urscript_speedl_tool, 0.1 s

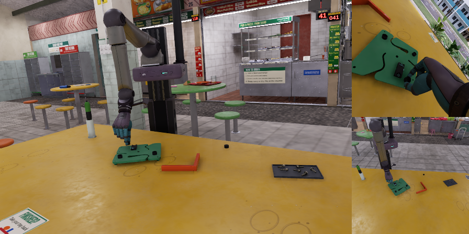R -259 376 1233, 0 100 0, -13 0 -99, 7, tips 16 30 124, 16 61 126, 7 44 67, -10 41 60, -21 40 54. Base. Camera 421, -2 22 98, 100 8 0

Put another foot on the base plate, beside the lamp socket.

speedl(in_tool([0.001, 0.004, 0.033, 0.00, 0.00, 0.00]), a=5)
rq_move(255)
set_thumb([0.000, 0.000, 0.000])
set_index([0.000, 0.000, 0.000])
set_middle([0.000, 0.000, 0.000])
set_ring([0.000, 0.000, 0.000])
set_little([0.000, 0.000, 0.000])
set_base([0.000, 0.000, 0.00])
